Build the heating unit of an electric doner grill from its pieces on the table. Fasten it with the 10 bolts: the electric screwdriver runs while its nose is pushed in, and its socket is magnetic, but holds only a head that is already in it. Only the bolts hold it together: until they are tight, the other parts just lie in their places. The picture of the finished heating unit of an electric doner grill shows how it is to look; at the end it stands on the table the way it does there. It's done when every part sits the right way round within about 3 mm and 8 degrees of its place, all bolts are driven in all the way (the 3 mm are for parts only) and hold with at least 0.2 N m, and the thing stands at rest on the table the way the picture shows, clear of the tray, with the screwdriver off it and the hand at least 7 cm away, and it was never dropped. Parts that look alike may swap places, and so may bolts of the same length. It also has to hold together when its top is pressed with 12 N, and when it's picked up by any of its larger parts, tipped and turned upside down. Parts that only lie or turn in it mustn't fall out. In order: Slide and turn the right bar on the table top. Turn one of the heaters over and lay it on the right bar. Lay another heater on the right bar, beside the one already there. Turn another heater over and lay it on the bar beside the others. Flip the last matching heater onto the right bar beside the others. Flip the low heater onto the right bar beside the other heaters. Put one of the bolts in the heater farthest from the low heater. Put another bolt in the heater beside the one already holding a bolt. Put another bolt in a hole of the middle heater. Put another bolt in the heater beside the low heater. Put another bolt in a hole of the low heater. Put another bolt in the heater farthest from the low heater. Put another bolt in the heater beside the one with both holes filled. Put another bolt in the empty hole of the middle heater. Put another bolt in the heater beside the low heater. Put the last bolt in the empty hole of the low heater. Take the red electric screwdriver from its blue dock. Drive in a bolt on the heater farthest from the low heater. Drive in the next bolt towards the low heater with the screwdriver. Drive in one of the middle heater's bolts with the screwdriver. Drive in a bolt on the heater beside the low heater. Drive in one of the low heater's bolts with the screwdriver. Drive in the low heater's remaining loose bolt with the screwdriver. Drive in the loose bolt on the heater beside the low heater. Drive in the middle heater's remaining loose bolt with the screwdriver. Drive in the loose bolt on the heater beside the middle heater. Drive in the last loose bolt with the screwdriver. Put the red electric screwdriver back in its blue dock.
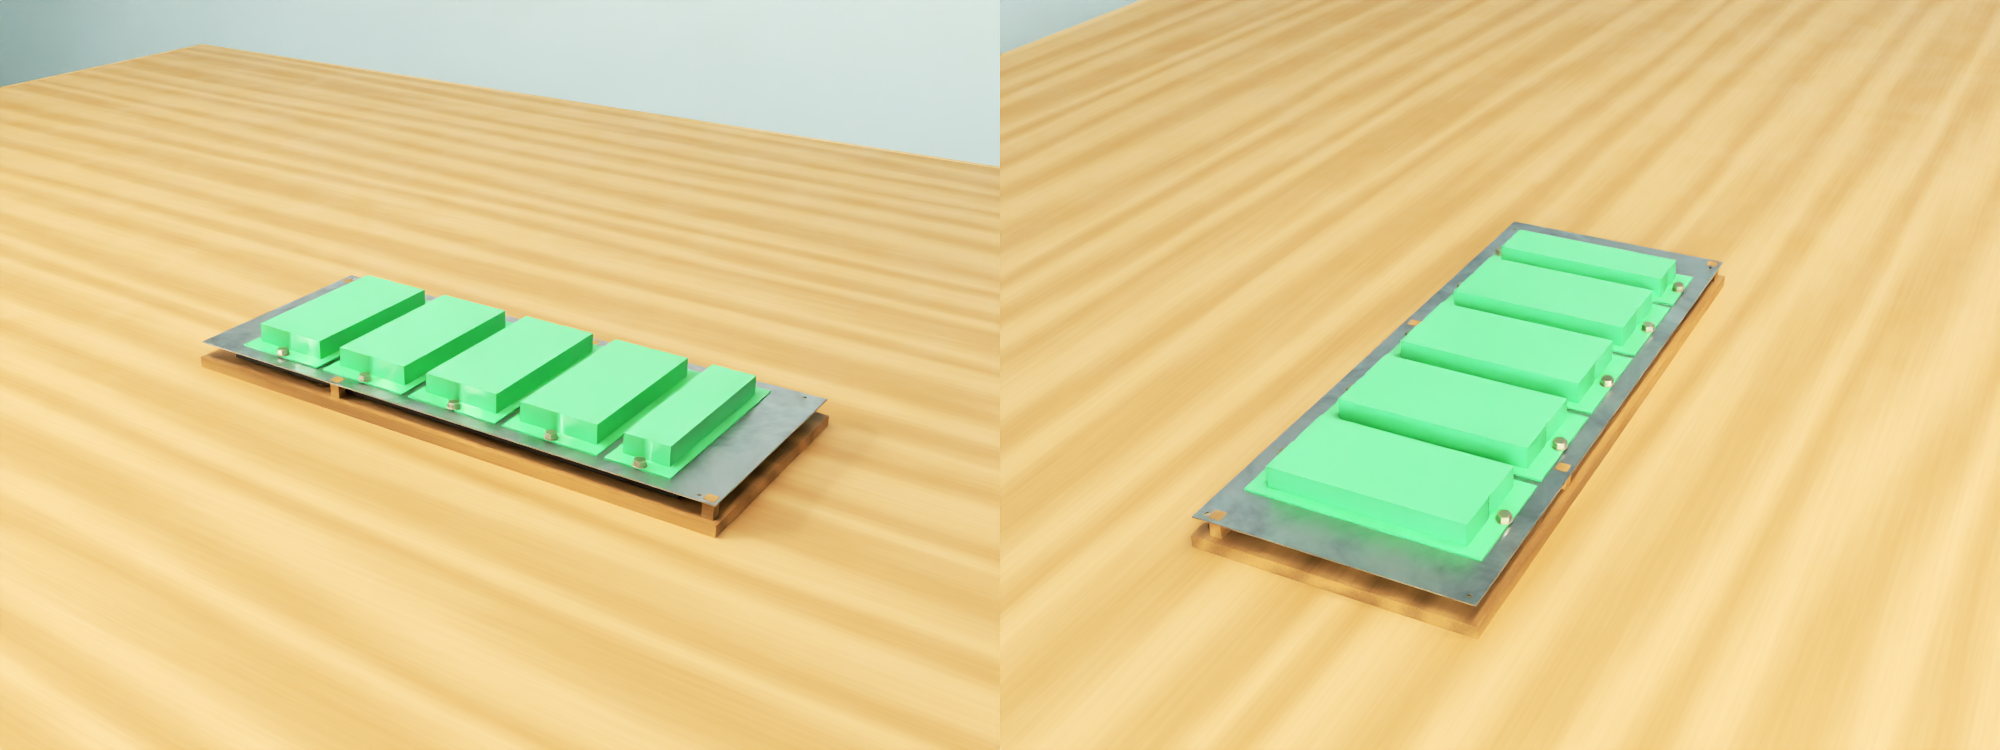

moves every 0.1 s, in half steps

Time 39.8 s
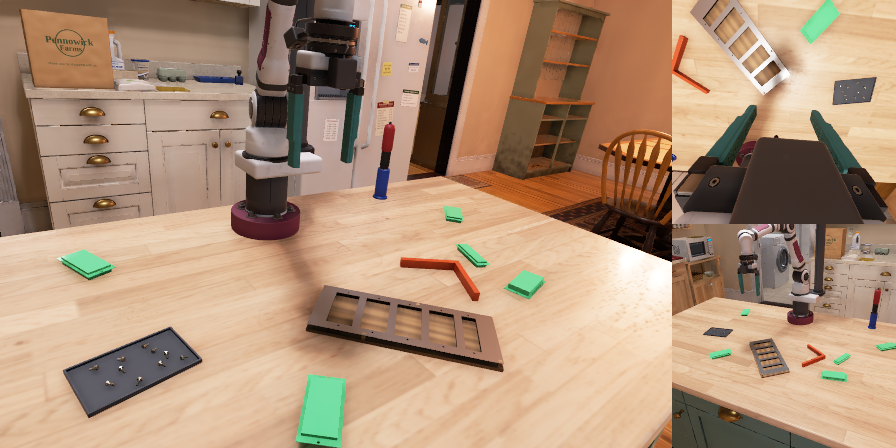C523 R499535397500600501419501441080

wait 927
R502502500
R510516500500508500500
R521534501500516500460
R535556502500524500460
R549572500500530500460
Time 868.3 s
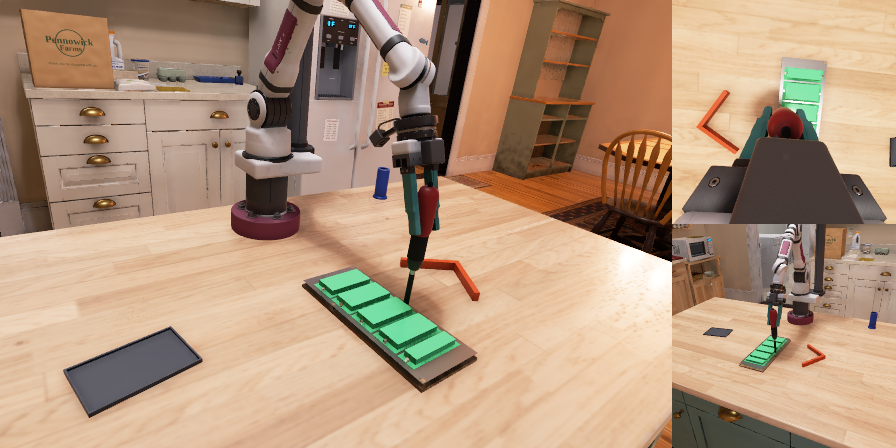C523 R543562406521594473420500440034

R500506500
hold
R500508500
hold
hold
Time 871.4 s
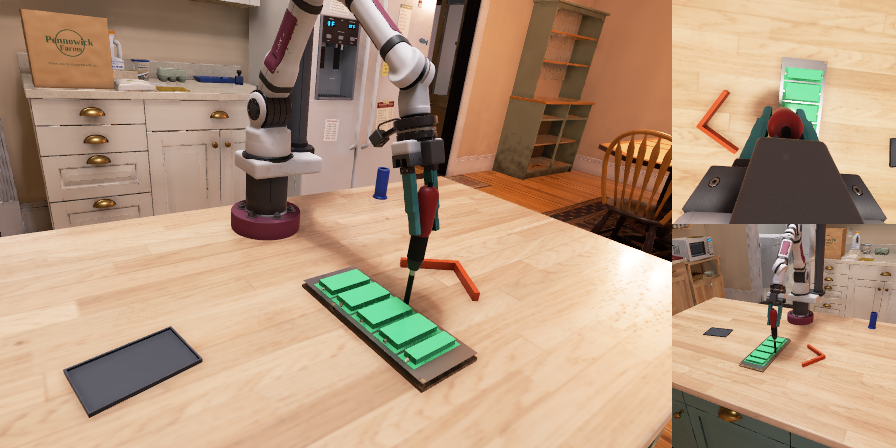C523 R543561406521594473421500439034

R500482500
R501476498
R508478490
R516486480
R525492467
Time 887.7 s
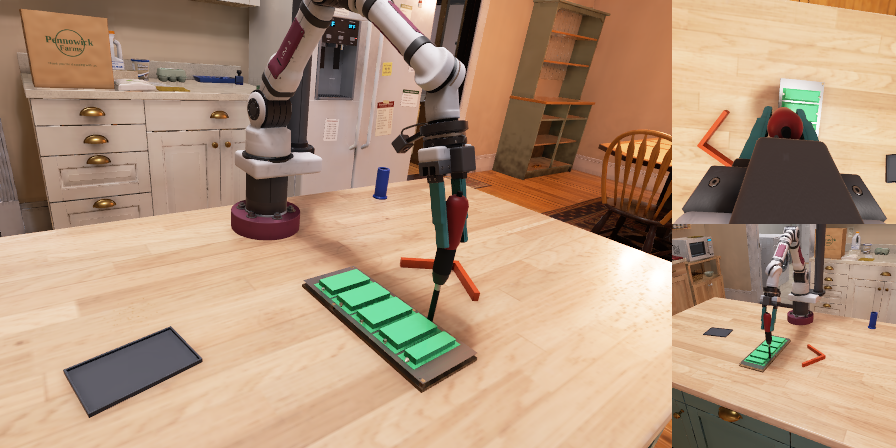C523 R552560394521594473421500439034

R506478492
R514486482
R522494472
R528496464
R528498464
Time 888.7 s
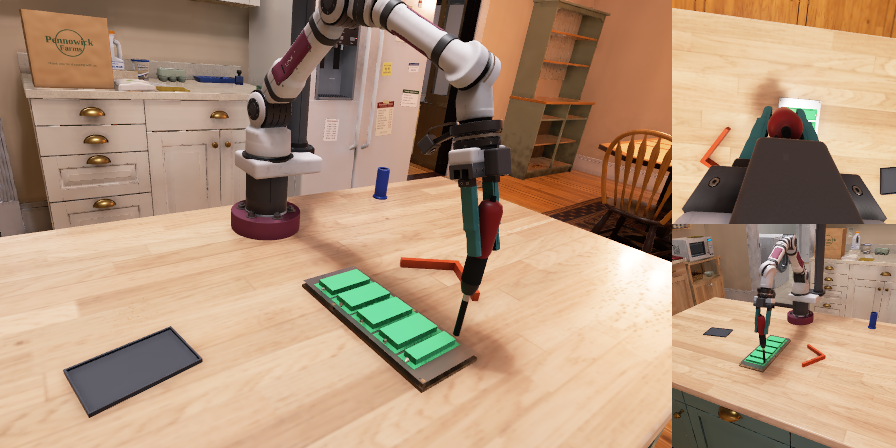C523 R560558384521594473420500439034

hold
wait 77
R499498502
R496500507
R494500508
R495502505
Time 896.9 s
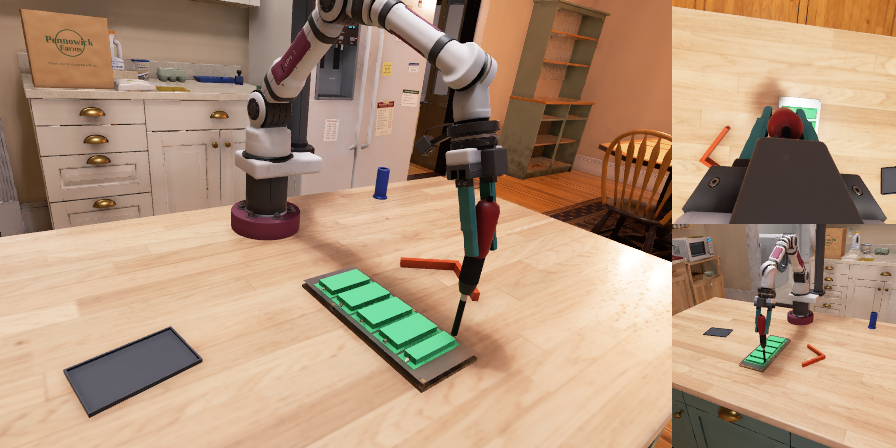C523 R559559385521594473421500439034

R497504505
R499504502
R500504500
R500504500
R500504500
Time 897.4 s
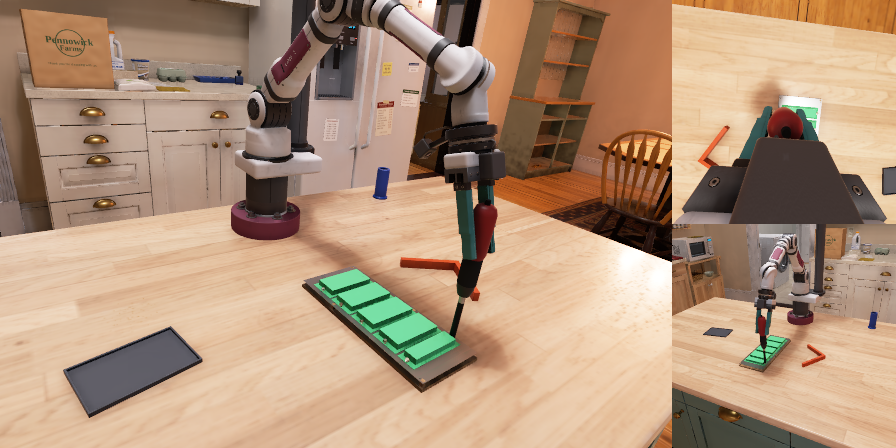C523 R559560385521594473420500439034

R500504500
R500504500
R500504500
R500506500
R500508500
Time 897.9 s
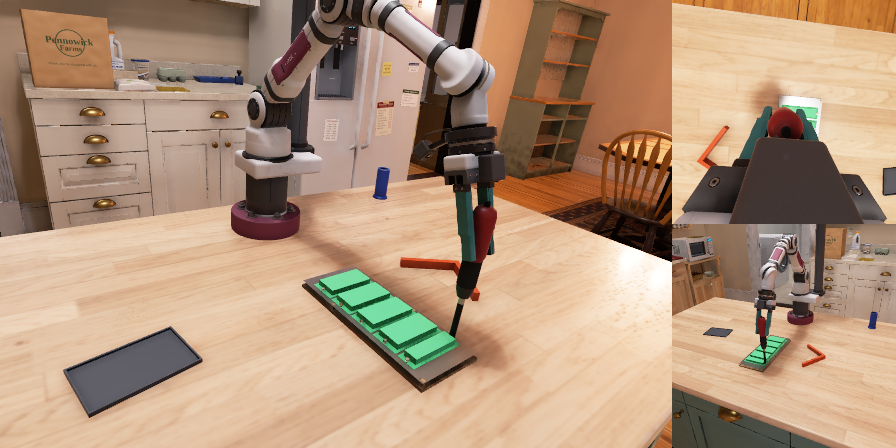C523 R559561385521594473420500439034

R500508500
R500508500
R500508500
hold
hold
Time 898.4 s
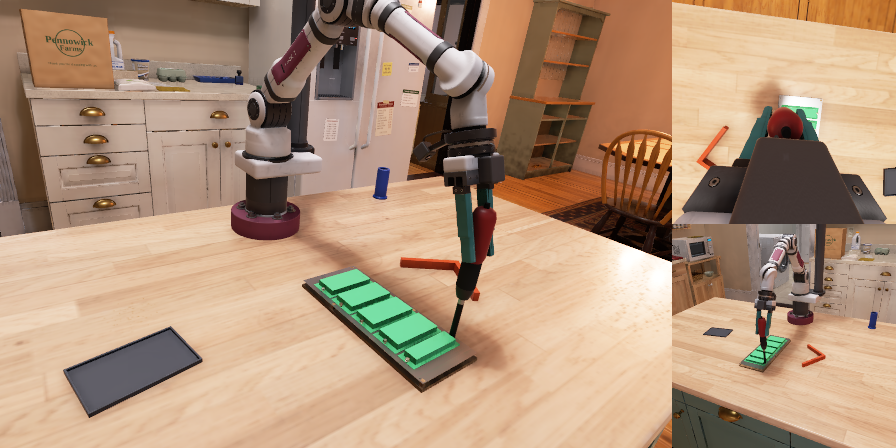C523 R559561385521594473421500439034

hold
hold
R500508500
hold
hold
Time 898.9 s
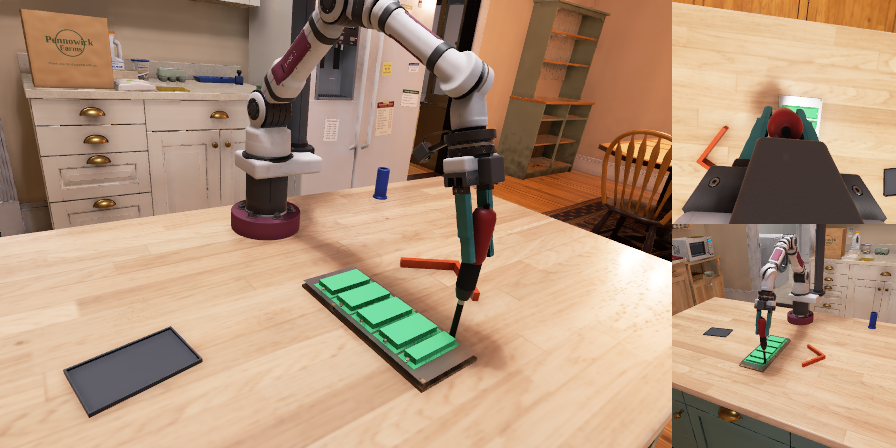C523 R559562385521594473421500439034

hold
hold
hold
hold
hold
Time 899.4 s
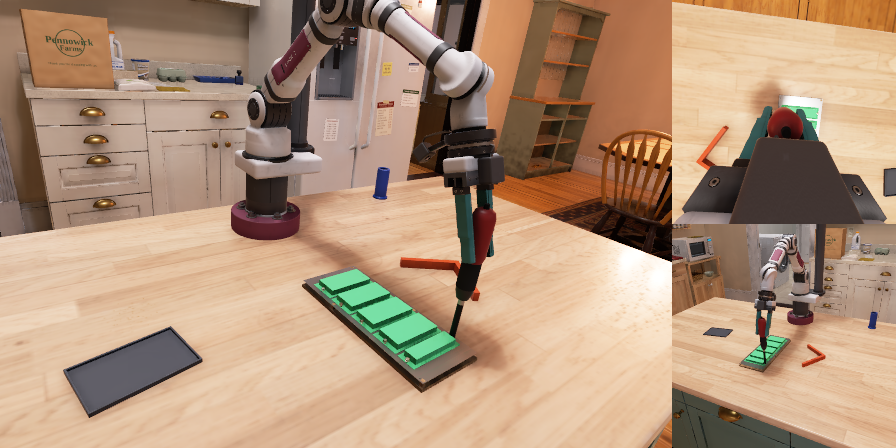C523 R559562385521594473421500439034

R500508500
hold
hold
hold
hold
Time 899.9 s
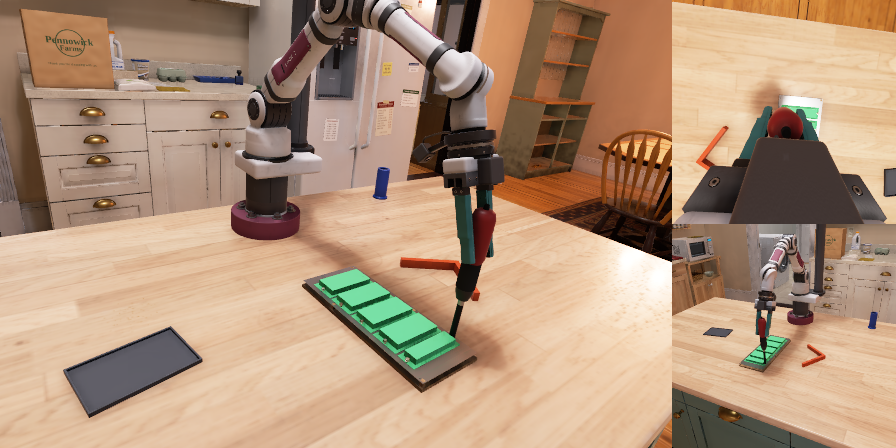C523 R559562385521594473421500439034

hold
hold
hold
R500508500
hold
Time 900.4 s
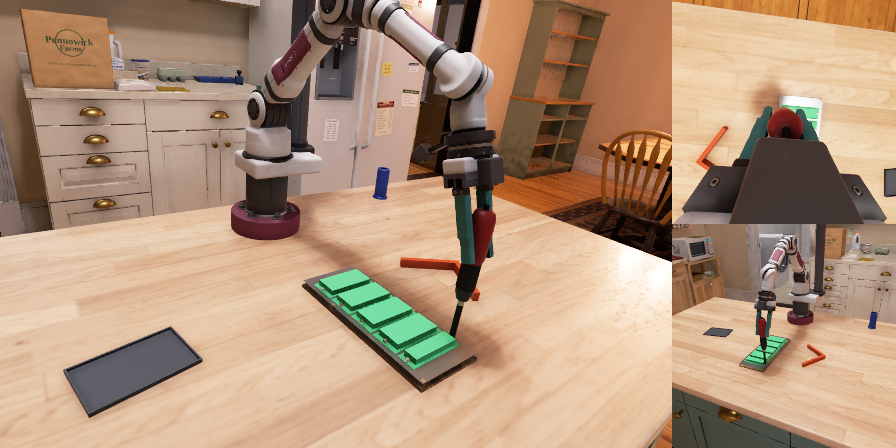C523 R559562385521594473421500439034

hold
hold
hold
hold
hold
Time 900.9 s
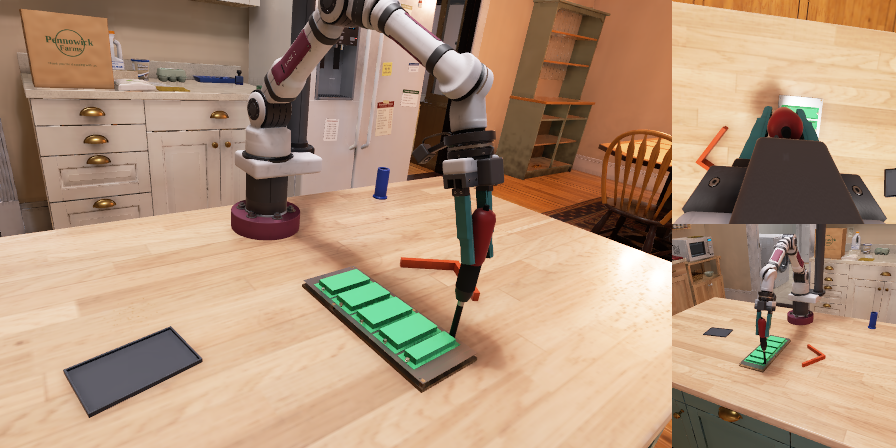C523 R559562385521594473421500439034

hold
hold
hold
hold
hold
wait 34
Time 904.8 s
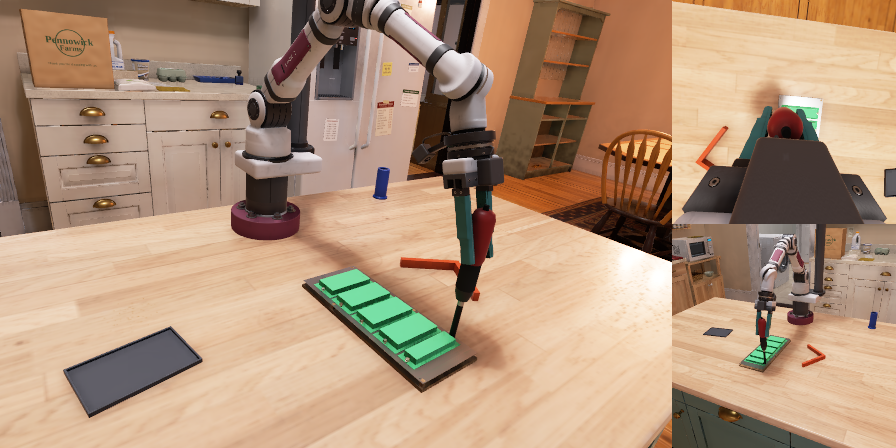C523 R559562385521594473421500439034

hold
hold
hold
hold
hold
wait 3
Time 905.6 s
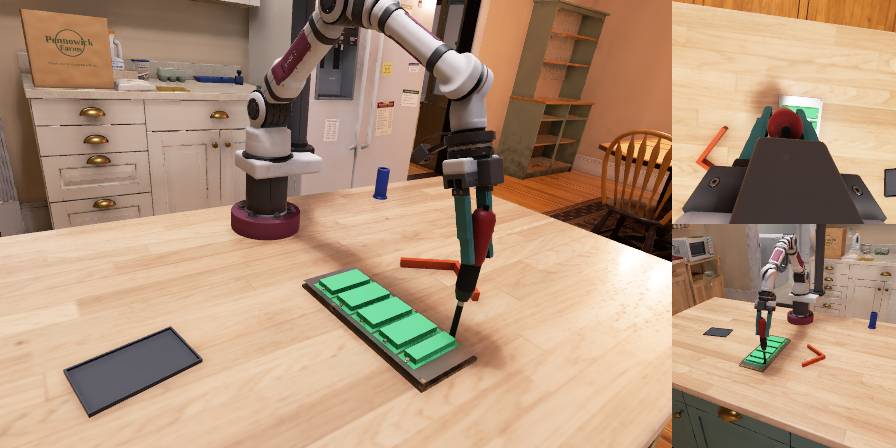C523 R559562385521594473421500439034

hold
hold
hold
hold
hold
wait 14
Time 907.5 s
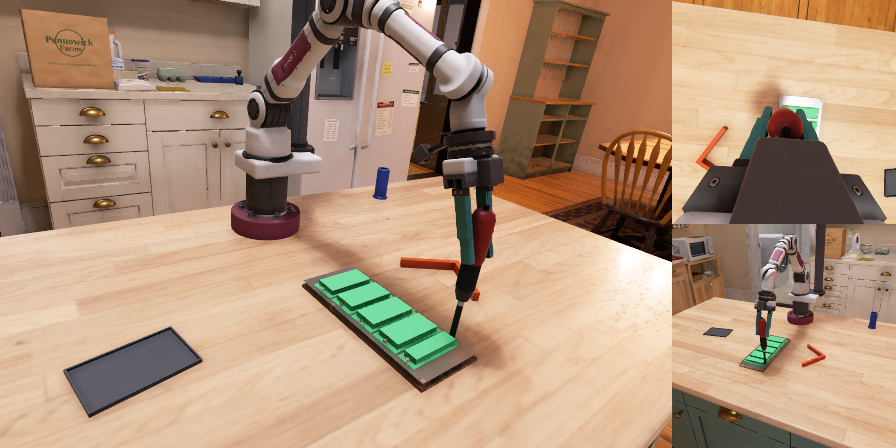C523 R559562385521594473421500439034

hold
hold
hold
R500504500
R500496500
R500486500
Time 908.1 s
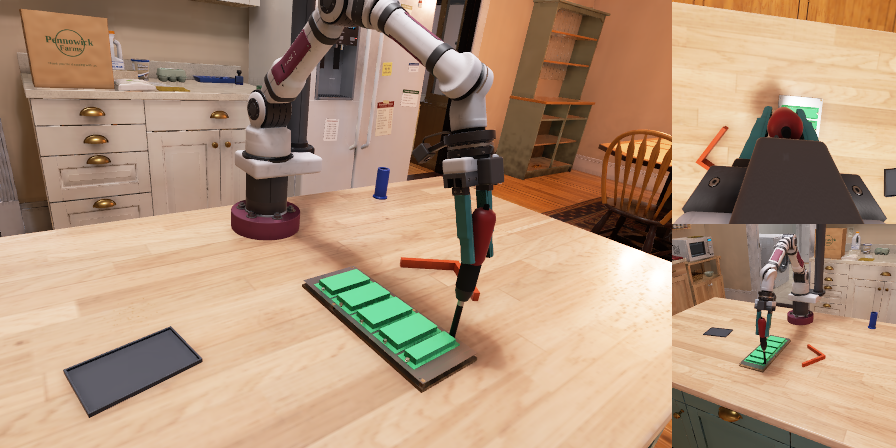C523 R559562385521594473421500439034

R500480500
R500474498
R492478494
R482484486
R466488471
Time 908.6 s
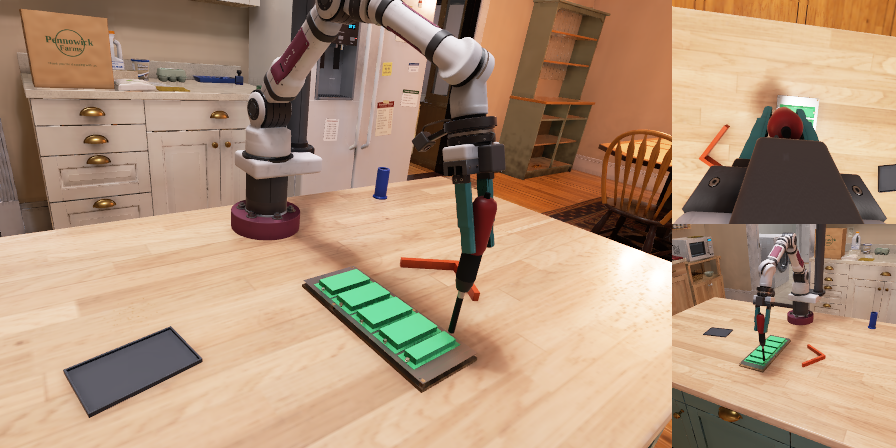C523 R557557384521594474421501439034

R453492458
R444496450
R442500448
R447502453
R456502461
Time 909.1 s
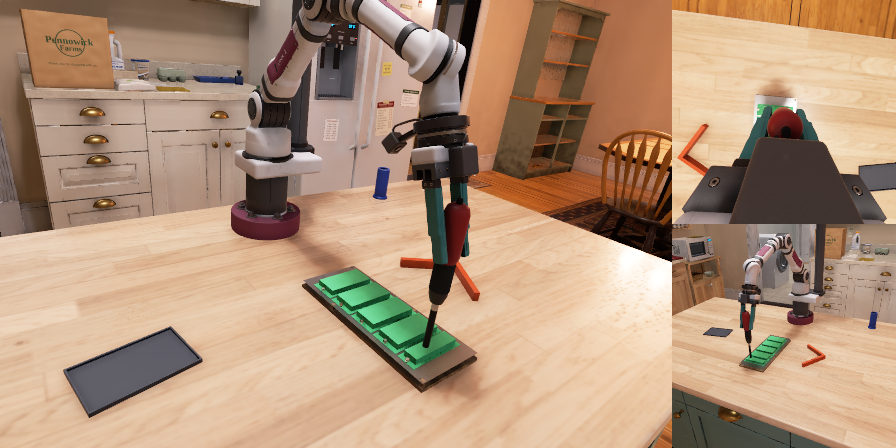C523 R544557372521594474421501439034

R469504475
R482504486
R492504494
R498504499
hold
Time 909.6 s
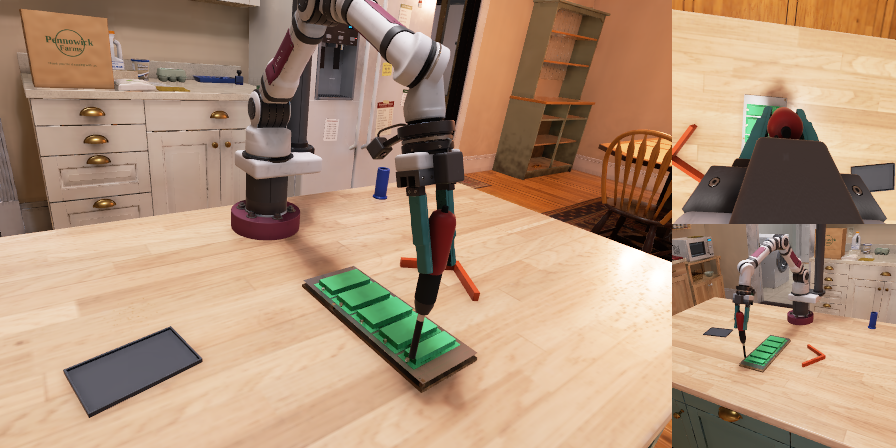C523 R540558368521594474421501439034

hold
hold
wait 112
R499498502
R495500505
R493502506
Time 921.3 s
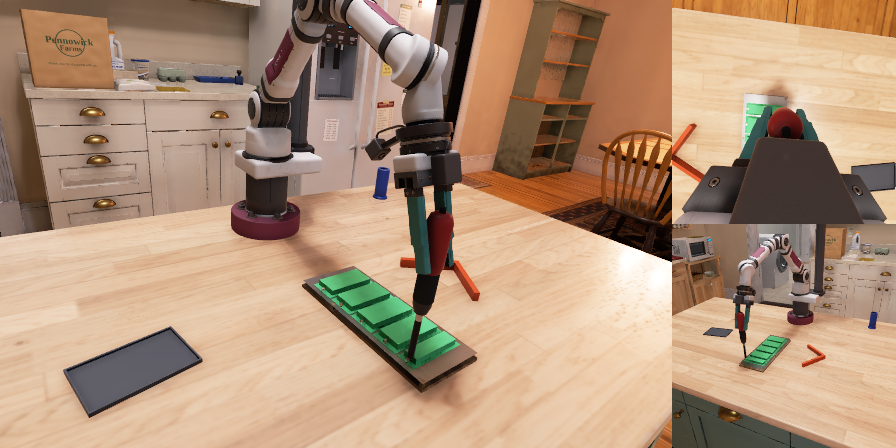C523 R539559369521594474421501439034

R495502503
R499504502
R498504500
R500504500
R500504500
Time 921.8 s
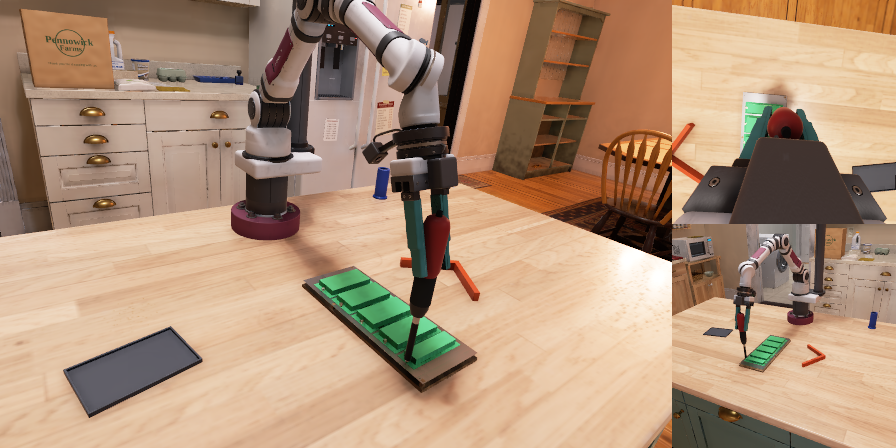C523 R539560369521594474421501439034

R500504500
R500502500
R500504500
R500506500
R500508500
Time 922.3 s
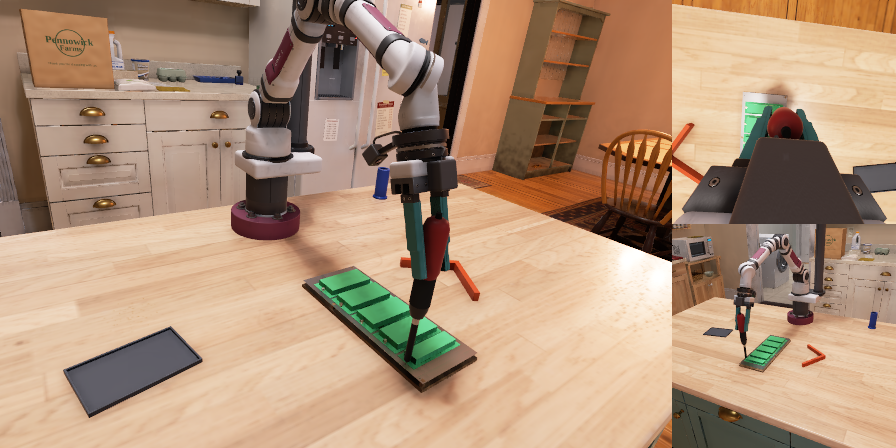C523 R539561369521594474421501439034

R500508500
R500508500
R500508500
hold
hold
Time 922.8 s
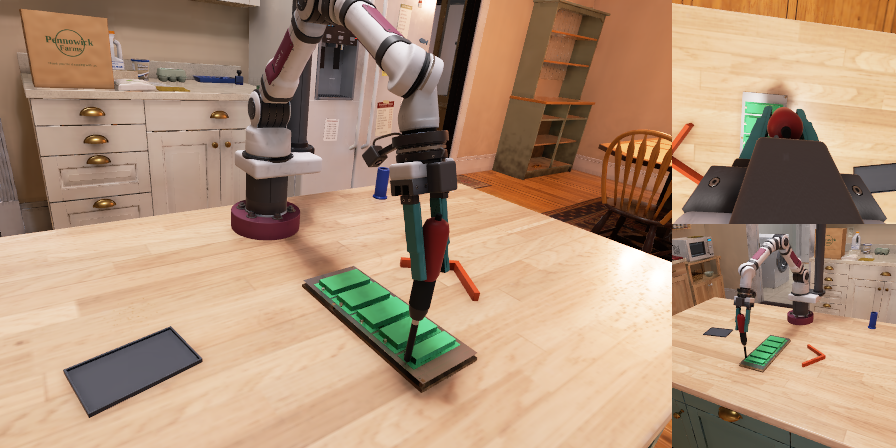C523 R539561369521594474421501439034

hold
hold
hold
R500508500
hold
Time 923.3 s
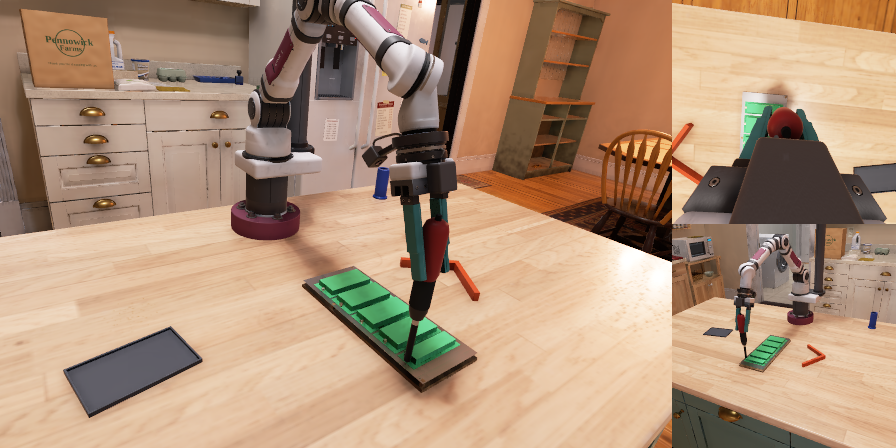C523 R539562369521594474421501439034

hold
hold
hold
hold
hold
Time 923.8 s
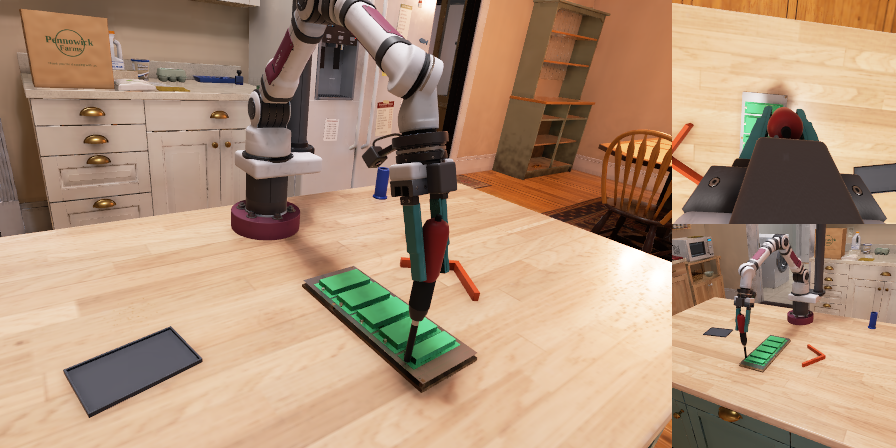C523 R539562369521594474421501439034

hold
R500508500
hold
hold
hold
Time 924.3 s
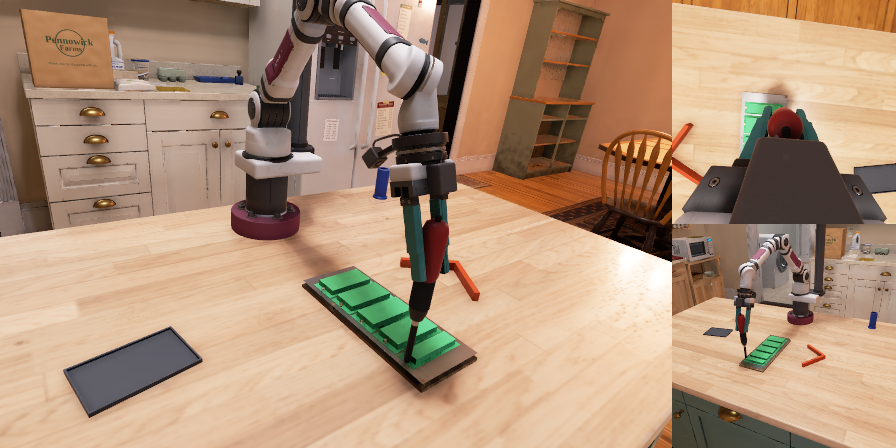C523 R539562369521594474421501439034

hold
hold
hold
hold
R500508500
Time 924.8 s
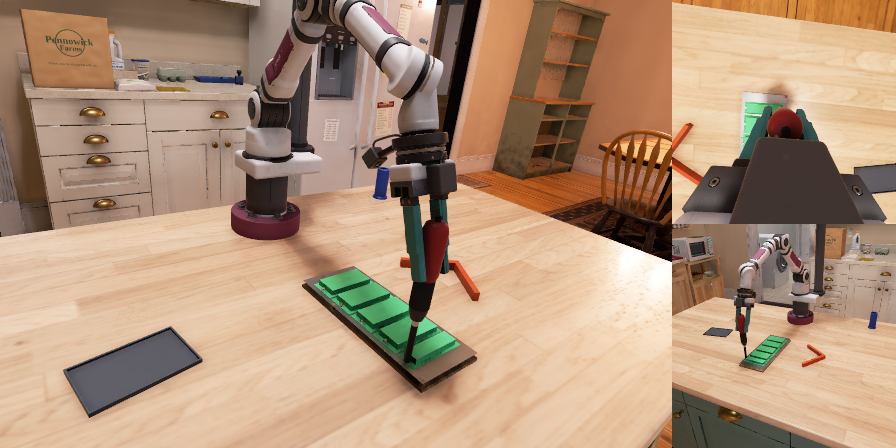C523 R539562369521594474421501439034

hold
hold
hold
hold
hold
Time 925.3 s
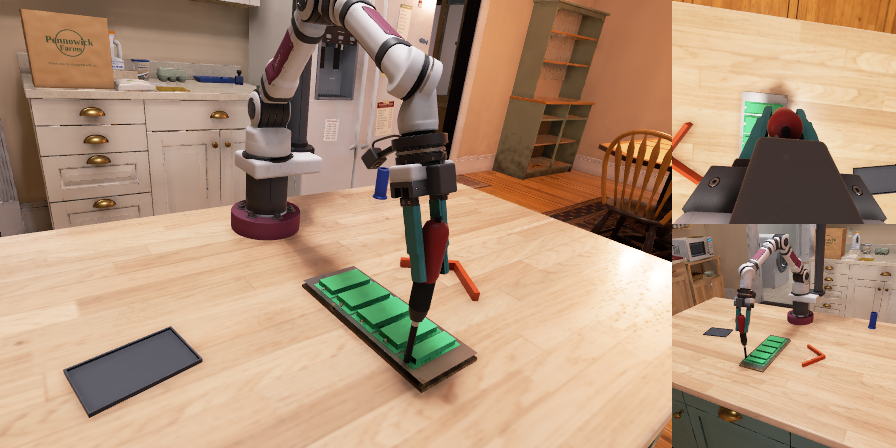C523 R539562369521594474421501439034

hold
hold
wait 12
R500506500
R500498500
R500488500
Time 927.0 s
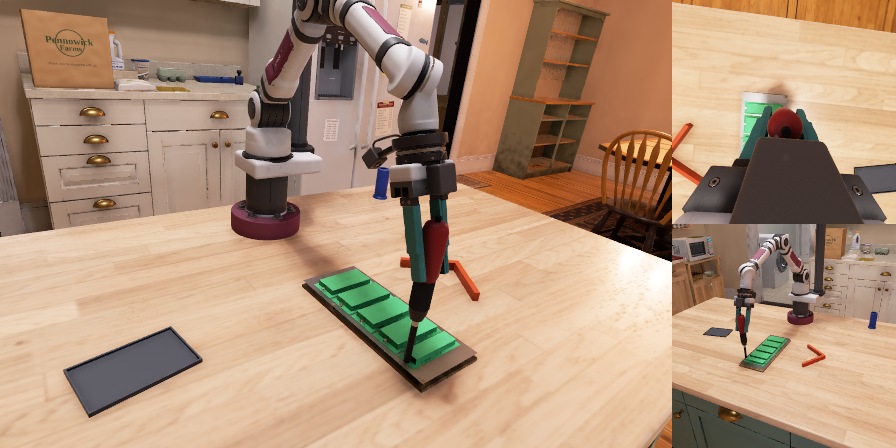C523 R539562369521594474421501439034

R500482500
R498476500
R496480507
R491488515
R485494522
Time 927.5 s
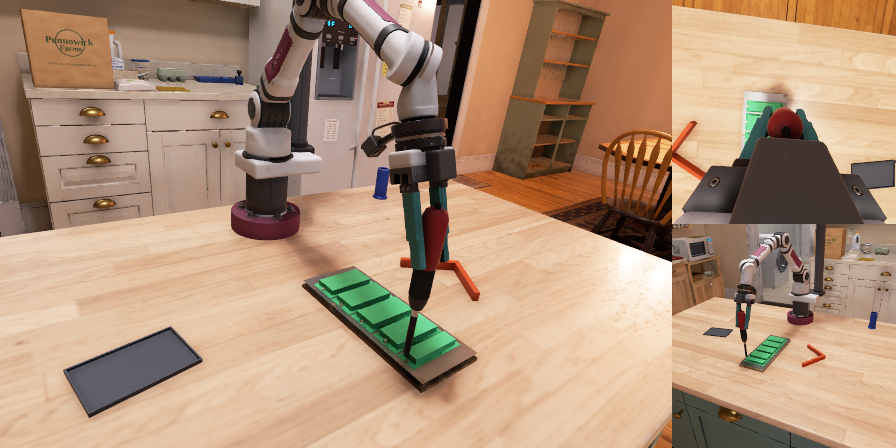C523 R538558371521594473421501439034

R478496526
R478498526
R481502523
R488502517
R492502510
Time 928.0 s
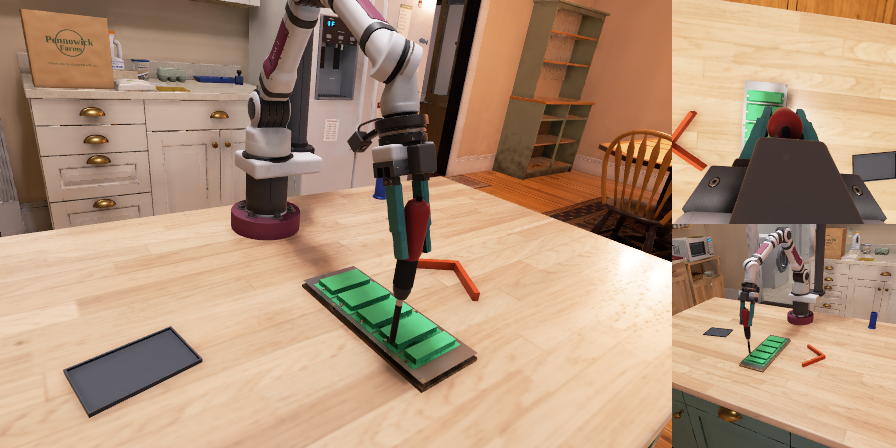C523 R533558377521594473421501439034

R495502505
hold
hold
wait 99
R499498502
R497498505
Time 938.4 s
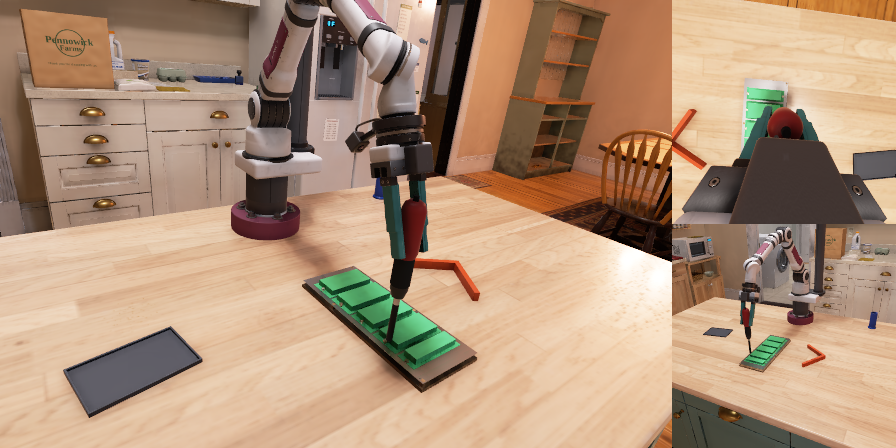C523 R532559377521594474421501439034

R494498508
R494500508
R496502507
R497504505
R499506502
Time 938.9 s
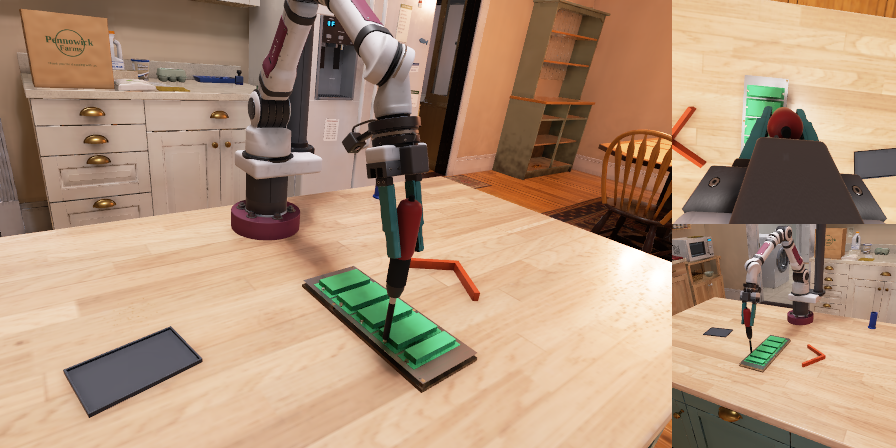C523 R531559379521594474421501439034

hold
R500504500
R500504500
R500504500
R500506500
